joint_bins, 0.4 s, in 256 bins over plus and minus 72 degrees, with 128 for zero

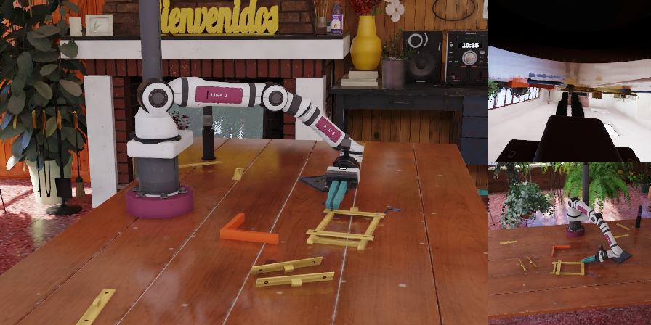R joints -28 88 44 -96 126 -82, 436 20 27, -14 -93 -34, 99 -15 1, 6. Camera 556 -1611 514, -20 95 -23, 98 20 -1

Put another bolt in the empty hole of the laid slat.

128 128 128 127 129 128 51
